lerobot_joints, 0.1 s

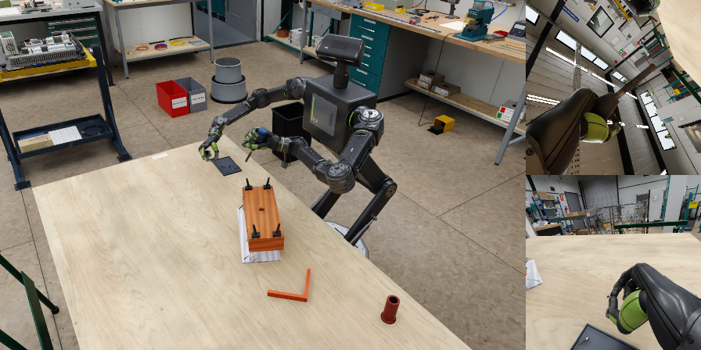R joints 13 62 -26 92 117 -31 -12, 499 -292 61, 11 72 -68, 98 3 20, 0, tips 18 40 106, 19 52 108, 7 45 63, -10 43 56, -22 42 51. L joints 75 30 -100 129 -36 -71 15, 478 -18 288, 99 9 13, -6 98 -19, 0, tips 16 -43 124, 17 -53 123, 6 -42 79, -10 -38 76, -23 -36 73. Torso joints 368. Base. Camera 1193 1204 1103, -45 -69 -56, -84 54 2
{"right_j1.pos": 12.9, "right_j2.pos": 62.3, "right_j3.pos": -25.6, "right_j4.pos": 92.2, "right_j5.pos": 117.1, "right_j6.pos": -31.0, "right_j7.pos": -12.0, "right_grip.pos": 0, "right_thumb_x.pos": 17.8, "right_thumb_y.pos": 39.6, "right_thumb_z.pos": 105.9, "right_index_x.pos": 19.3, "right_index_y.pos": 51.7, "right_index_z.pos": 107.6, "right_middle_x.pos": 6.8, "right_middle_y.pos": 44.7, "right_middle_z.pos": 62.9, "right_ring_x.pos": -10.1, "right_ring_y.pos": 43.1, "right_ring_z.pos": 55.9, "right_little_x.pos": -21.9, "right_little_y.pos": 41.6, "right_little_z.pos": 50.7, "left_j1.pos": 75.5, "left_j2.pos": 30.2, "left_j3.pos": -100.0, "left_j4.pos": 129.4, "left_j5.pos": -36.5, "left_j6.pos": -70.6, "left_j7.pos": 14.7, "left_grip.pos": 0, "left_thumb_x.pos": 15.6, "left_thumb_y.pos": -43.0, "left_thumb_z.pos": 123.8, "left_index_x.pos": 16.8, "left_index_y.pos": -52.8, "left_index_z.pos": 123.2, "left_middle_x.pos": 5.9, "left_middle_y.pos": -42.2, "left_middle_z.pos": 79.0, "left_ring_x.pos": -9.6, "left_ring_y.pos": -38.1, "left_ring_z.pos": 75.7, "left_little_x.pos": -22.5, "left_little_y.pos": -36.5, "left_little_z.pos": 73.2, "t1.pos": 367.8, "forward.pos": 0.0, "left.pos": 0.0, "turn_left.pos": 0.0}

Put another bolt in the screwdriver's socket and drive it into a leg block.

{"right_j1.pos": 8.7, "right_j2.pos": 54.6, "right_j3.pos": -19.0, "right_j4.pos": 89.6, "right_j5.pos": 126.6, "right_j6.pos": -35.7, "right_j7.pos": -19.8, "right_grip.pos": 0, "right_thumb_x.pos": 18.1, "right_thumb_y.pos": 43.0, "right_thumb_z.pos": 104.1, "right_index_x.pos": 19.9, "right_index_y.pos": 47.9, "right_index_z.pos": 105.3, "right_middle_x.pos": 6.8, "right_middle_y.pos": 45.1, "right_middle_z.pos": 63.6, "right_ring_x.pos": -10.2, "right_ring_y.pos": 43.3, "right_ring_z.pos": 55.7, "right_little_x.pos": -21.5, "right_little_y.pos": 41.6, "right_little_z.pos": 50.6, "left_j1.pos": 73.5, "left_j2.pos": 24.1, "left_j3.pos": -99.5, "left_j4.pos": 126.8, "left_j5.pos": -36.3, "left_j6.pos": -73.7, "left_j7.pos": 15.2, "left_grip.pos": 0, "left_thumb_x.pos": 16.7, "left_thumb_y.pos": -55.9, "left_thumb_z.pos": 118.9, "left_index_x.pos": 18.8, "left_index_y.pos": -40.9, "left_index_z.pos": 117.8, "left_middle_x.pos": 5.9, "left_middle_y.pos": -43.3, "left_middle_z.pos": 73.9, "left_ring_x.pos": -9.7, "left_ring_y.pos": -40.5, "left_ring_z.pos": 65.8, "left_little_x.pos": -20.7, "left_little_y.pos": -38.8, "left_little_z.pos": 59.6, "t1.pos": 367.2, "forward.pos": 0.0, "left.pos": 0.1, "turn_left.pos": 0.0}
